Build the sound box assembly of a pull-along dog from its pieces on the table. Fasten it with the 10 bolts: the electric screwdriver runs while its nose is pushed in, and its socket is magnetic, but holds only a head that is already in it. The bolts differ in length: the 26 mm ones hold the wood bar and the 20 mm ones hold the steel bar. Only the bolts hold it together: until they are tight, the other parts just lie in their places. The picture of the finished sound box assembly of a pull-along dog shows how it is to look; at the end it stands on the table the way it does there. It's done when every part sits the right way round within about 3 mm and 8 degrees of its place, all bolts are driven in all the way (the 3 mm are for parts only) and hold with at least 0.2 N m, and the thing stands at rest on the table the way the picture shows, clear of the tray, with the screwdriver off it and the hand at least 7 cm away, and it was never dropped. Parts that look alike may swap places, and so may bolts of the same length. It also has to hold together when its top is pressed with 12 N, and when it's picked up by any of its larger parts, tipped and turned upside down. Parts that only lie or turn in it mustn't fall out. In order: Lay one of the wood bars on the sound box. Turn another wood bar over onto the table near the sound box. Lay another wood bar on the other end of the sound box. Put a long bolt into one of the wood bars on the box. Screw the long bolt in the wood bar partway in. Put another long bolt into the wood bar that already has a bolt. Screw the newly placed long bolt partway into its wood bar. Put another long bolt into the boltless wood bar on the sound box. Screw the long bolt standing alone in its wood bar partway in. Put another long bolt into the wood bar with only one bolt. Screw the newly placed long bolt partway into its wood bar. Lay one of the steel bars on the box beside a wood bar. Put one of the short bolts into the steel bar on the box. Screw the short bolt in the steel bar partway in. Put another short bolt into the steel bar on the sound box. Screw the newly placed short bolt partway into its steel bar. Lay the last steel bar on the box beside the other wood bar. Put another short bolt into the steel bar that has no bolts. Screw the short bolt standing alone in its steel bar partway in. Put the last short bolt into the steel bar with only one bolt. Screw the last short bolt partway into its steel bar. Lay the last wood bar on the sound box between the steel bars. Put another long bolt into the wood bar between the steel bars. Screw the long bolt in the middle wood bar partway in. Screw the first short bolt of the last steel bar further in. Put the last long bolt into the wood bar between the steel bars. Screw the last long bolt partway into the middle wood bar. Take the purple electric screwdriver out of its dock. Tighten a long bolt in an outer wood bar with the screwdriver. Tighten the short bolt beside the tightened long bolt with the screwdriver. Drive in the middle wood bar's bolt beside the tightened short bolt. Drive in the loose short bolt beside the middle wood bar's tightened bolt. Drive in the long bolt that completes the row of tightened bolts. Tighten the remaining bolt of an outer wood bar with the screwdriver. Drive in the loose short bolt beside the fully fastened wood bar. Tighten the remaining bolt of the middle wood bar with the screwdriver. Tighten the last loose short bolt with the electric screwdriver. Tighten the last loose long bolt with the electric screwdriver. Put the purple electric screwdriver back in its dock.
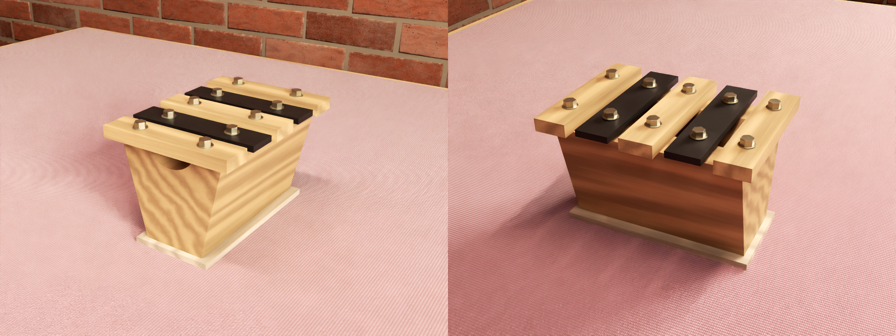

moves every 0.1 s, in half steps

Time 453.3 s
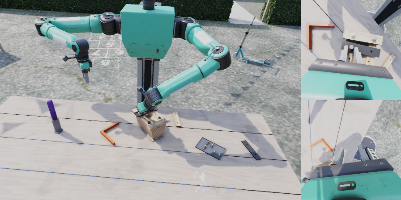C537 R411665519501600500456500590046e340605580 L496694481471586543582500557020e591604484

hold
hold
hold
hold
hold
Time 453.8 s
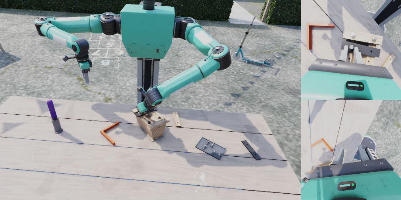C537 R411665519501600500456500590046e340605580 L496694481471586543582500557020e591604484

hold
L502498502493500495505
L502494502482500488500
L501492504473500483500
L501494506469500480500
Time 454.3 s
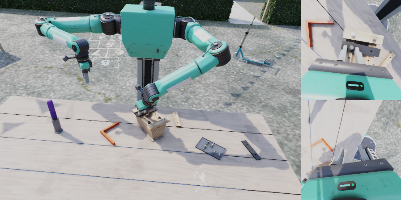C537 R411665519501600500456500590046e340605580 L497694481478592532582500557025e587596483

L499494506469500480500
L499496504471500480500
L501498504471500480500
L501498504469500480500e441466501
L501498504477482483500
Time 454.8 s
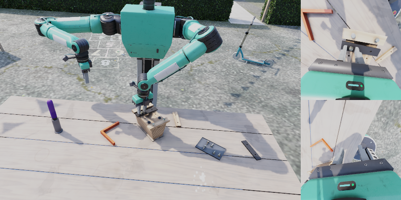C537 R411665519501600500456500590046e340605580 L496693482497600505582500557025e571581483

L501498504489452492500
L502498502498430498500
L504498501500424500500
L504498501500440500500
L502498502500472500500
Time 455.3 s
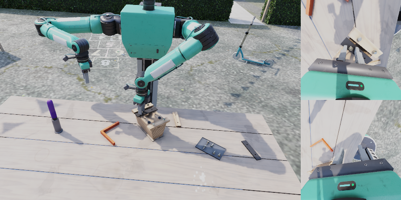C537 R411665519501600500456500590046e340605580 L496693482500600500541500591025e568579483

L500498502500492500500
hold
hold
hold
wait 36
L504500501500500500492
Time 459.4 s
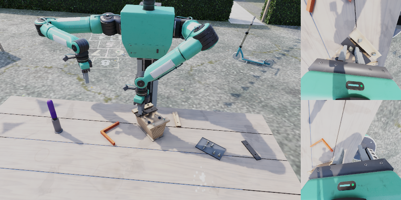C537 R411665519501600500456500590046e340605580 L496693482500600500538500593025e567579483

hold
L504498501500500500490
L504498501
hold
hold
L502500502500500500497
